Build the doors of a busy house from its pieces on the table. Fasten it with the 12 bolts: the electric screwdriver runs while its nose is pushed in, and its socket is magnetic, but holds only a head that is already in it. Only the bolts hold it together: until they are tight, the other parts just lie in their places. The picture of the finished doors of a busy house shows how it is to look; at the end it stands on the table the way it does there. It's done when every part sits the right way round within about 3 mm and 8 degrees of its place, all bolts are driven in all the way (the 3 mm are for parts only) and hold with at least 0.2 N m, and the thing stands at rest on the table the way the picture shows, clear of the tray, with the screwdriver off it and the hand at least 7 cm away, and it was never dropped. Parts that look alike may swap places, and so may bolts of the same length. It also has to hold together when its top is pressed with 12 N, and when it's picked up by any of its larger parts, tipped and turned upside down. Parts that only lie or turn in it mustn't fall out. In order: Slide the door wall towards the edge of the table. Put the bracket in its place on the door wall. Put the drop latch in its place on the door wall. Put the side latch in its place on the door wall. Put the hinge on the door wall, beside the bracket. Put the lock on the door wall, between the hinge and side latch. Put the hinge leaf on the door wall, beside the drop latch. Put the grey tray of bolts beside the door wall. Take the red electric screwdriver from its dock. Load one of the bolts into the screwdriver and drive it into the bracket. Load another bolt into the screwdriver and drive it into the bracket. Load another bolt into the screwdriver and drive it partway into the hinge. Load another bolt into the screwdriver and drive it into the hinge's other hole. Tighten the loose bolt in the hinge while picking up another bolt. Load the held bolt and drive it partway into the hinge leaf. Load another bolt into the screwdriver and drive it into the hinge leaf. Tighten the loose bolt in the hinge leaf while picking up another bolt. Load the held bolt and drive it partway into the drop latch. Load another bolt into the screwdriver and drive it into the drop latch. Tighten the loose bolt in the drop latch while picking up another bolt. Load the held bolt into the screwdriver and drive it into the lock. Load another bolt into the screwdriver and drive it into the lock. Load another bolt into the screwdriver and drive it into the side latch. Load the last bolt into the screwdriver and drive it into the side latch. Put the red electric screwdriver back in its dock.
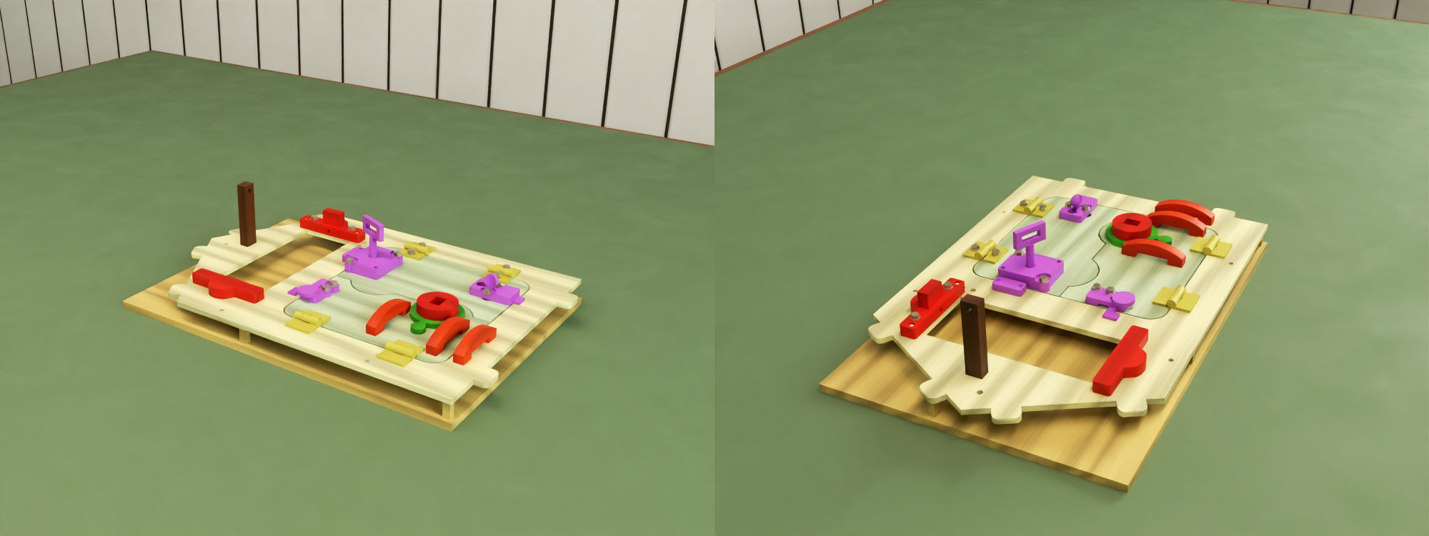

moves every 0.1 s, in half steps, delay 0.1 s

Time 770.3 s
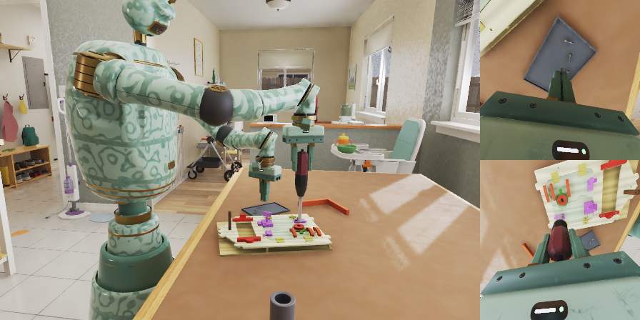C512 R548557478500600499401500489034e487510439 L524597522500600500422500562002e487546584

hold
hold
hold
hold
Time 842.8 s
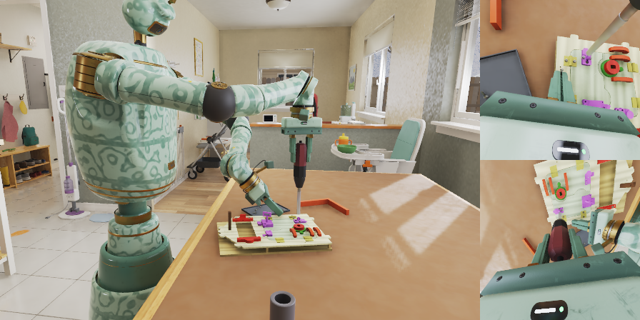C512 R547548483500600499401500489034e488505442 L535599493569573498498500400002e499527559

R500422500 L494486502
R498426501 L488468503e509480506
R496446501 L477452501499500498500
R492466503 L467444501499502496500
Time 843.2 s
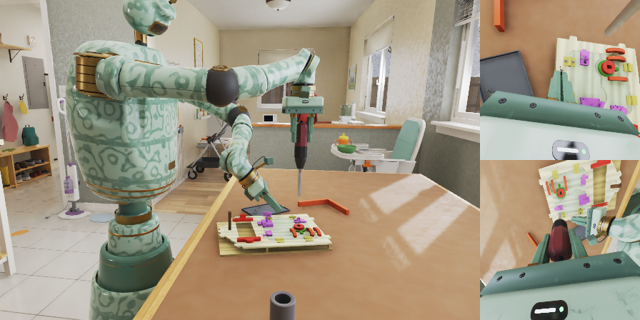C512 R547535483500600499401500489034e489498442 L533594494568573498498500400002e501525560

R478484503 L460448498497506485500
R460488505 L459456493494512470500
R433486508501500502500 L460468491492518452500
R414482512502500503500 L462474490489522440500
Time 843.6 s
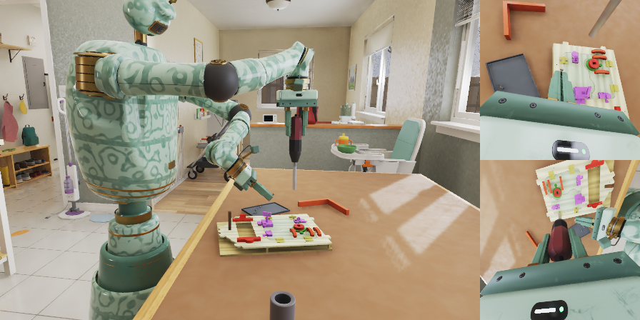C512 R542532484500600499401500489034e489495438 L526584493578563491491497400002e502523563

R414488512 L462478490488524436500
R426496509502500503500e488500465 L462480487490524435500e476540485
R451504506 L474484486491522443500
R476510504 L490490485493516457500
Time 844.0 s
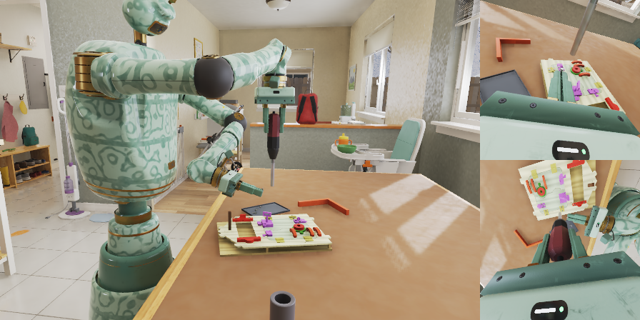C512 R526530486499600500401499489034e486494428 L519580491594523474473498404002e497531561

R492506503 L508494487495510474500
L519498489
R497498499 L517498493
L508500497500500500500
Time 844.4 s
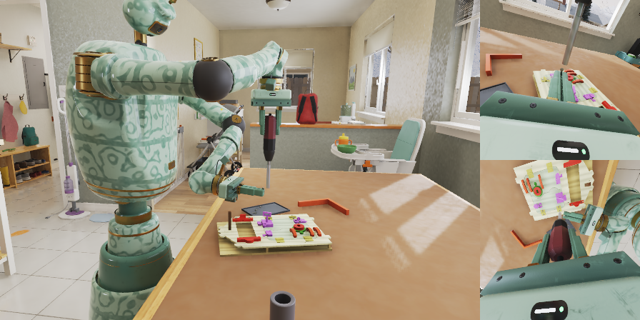C512 R524532486498600500401498489034e485495427 L521579488594507467467500405002e496533558

L500500500
hold
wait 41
L502500499
L504500495
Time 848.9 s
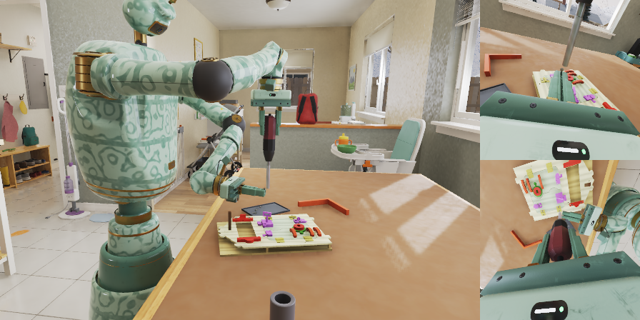C512 R524532486498600500401498489034e485495427 L521579488594507467467500405002e496532558

L508502490
L509502489
L507498493
hold
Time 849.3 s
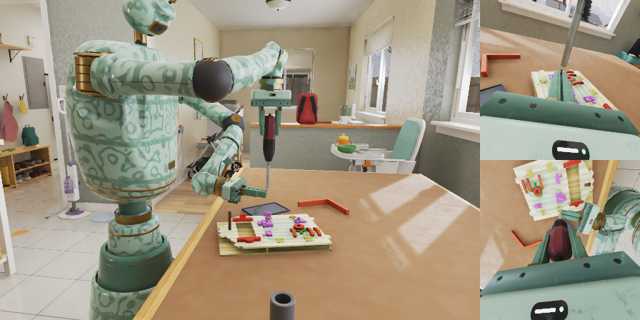C512 R524532486498600500401498489034e485495427 L523580486594507468468500405002e496532556

L500492500
L498490501
L497490499
L497490499
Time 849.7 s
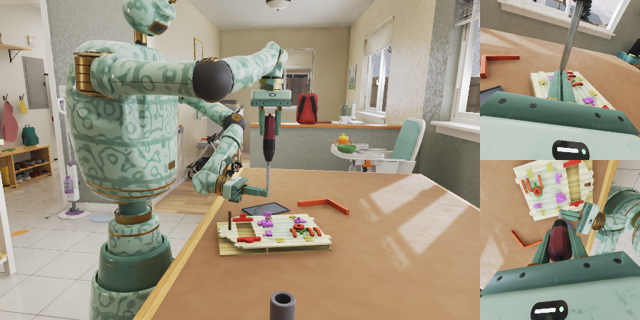C512 R524532486498600500401498489034e485495427 L524579486594507467467500405002e496531556

L497488499
L497486499
L498486501
L500488500
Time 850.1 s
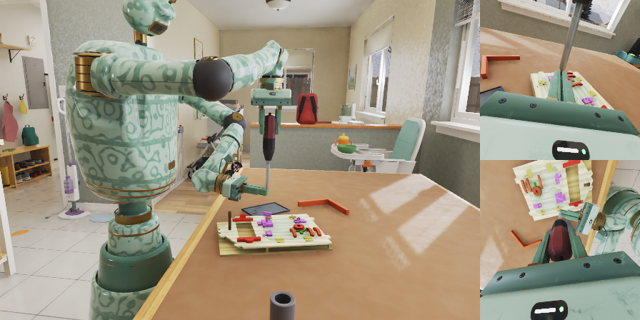C512 R524531486498600500401498489034e485494427 L523577486594508468468500405002e497530557

L500490500
hold
hold
hold
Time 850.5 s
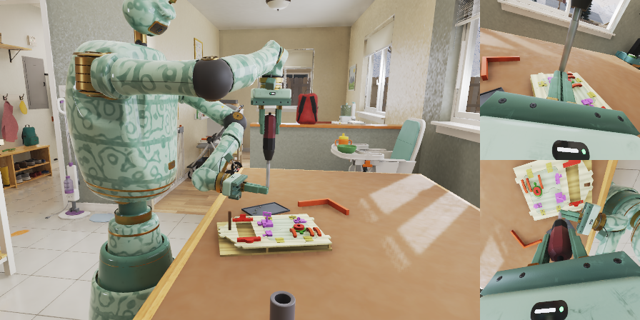C512 R524531486498600500401498489034e485494427 L523576486594508468467500405002e497530557

hold
hold
hold
hold
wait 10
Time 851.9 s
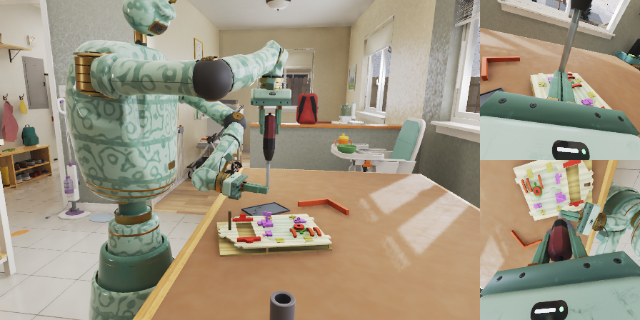C512 R524531486498600500401498489034e485495427 L523576486594508468467500405001e497530557

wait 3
L500498500501500497515
hold
L498496501
hold
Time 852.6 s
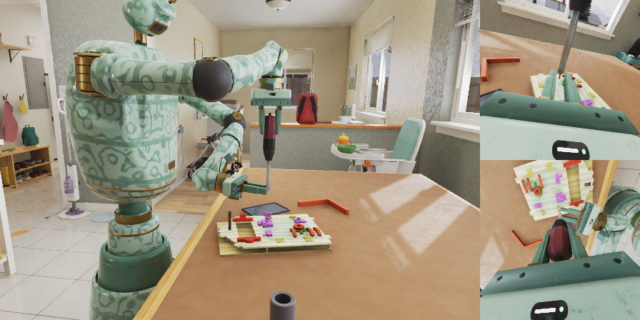C512 R524532486498600500401498489034e485495427 L524576486594507467467500405016e497530557

hold
R498492501 L496502501
R500486500 L492500503498500501500
R501484497 L484498506495500503500
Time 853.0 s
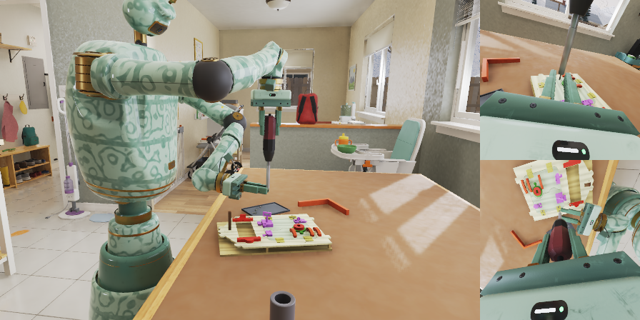C512 R524532486498600500401498489034e485494427 L523576486594507467467500405016e497531557

R502486492 L481498511491498508500
R504508481 L482502512478496517500e499508517
R505532472 L486504514460492530500
R505554472 L494508516444488542500
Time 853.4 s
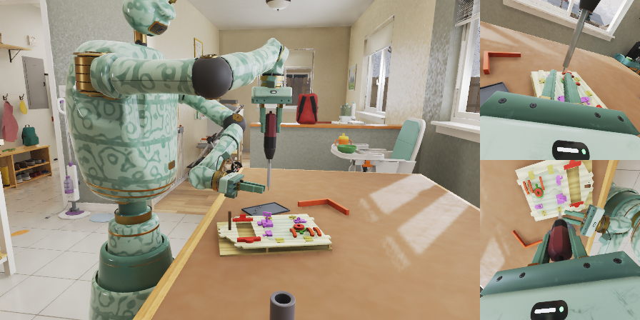C512 R525532483499600500401499489034e484497425 L520576488594512468470486406016e496533562

R504562481 L501508519432484550500e502510549
R501564490499500498500 L502508521427478553500
R497558495 L499506520427472553500
R496542498 L499506520430468554500e486520548
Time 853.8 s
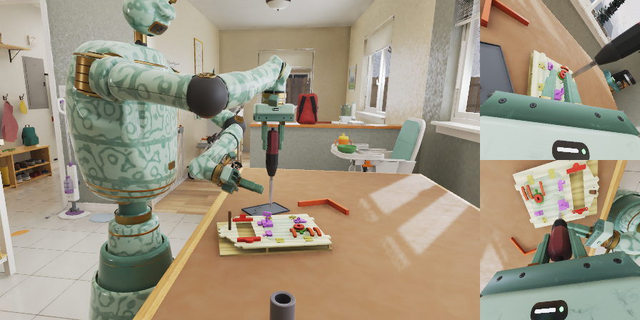C512 R526545480499600500401499489034e482507423 L520578492590531471497437423016e495536572

R497526499 L499506520430466554500
R500510500 L501506519432460553500
L499508520436456552500e475528534
L499508520440450550500
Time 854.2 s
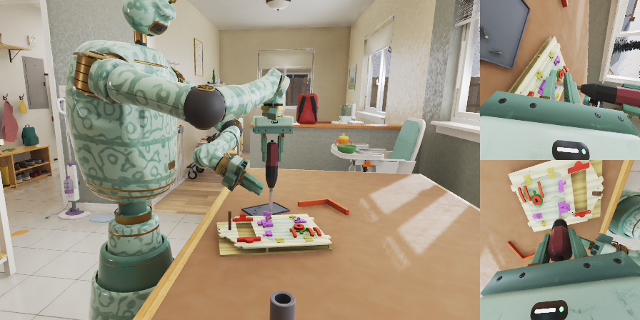C512 R526551479499600500401499489034e481510423 L520579496582552474542416467016e491541581

L498506518443450548500e473528521
L499504513463466532500e492508513
L498500504486486512500e514484503
L498498501497496502493e522476497
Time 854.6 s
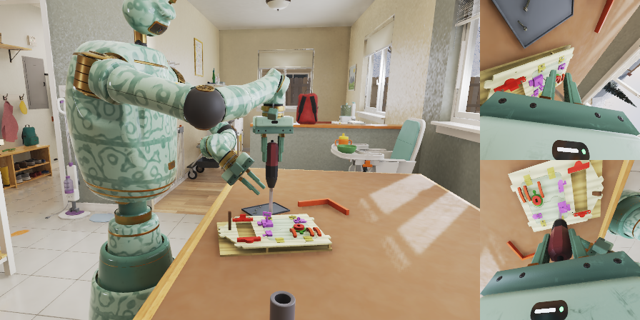C512 R526551479499600500401499489034e481510423 L520580499572565476568428509016e489543584

R497498499 L499500506484480516500
L498504516463456534500
L497506521452440544500
L497506521454434546500
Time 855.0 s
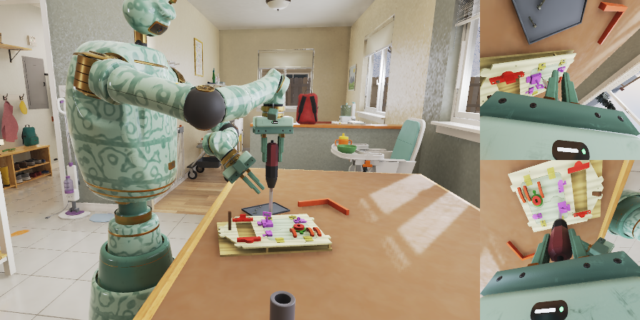C512 R526551479499600500401499489034e481510423 L520581500567571479574439529008e488544584

L496506519458430545500
L495506521460426544500e465532487
L493506522463424542500
L495504521469422540500
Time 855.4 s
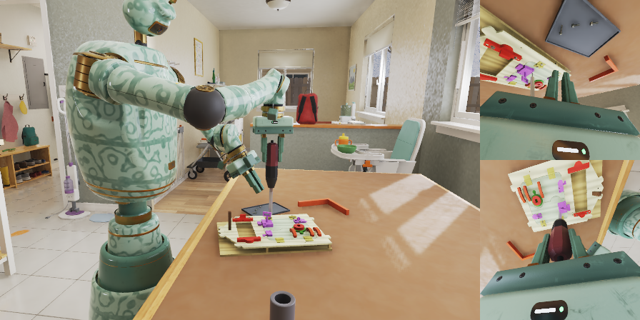C512 R526551479499600500401499489034e481510423 L519583505549586484555484582008e479553583

L495504521473418539500
L495502521477416537500e481516467
L495502521481416537500
L497502521485414534500
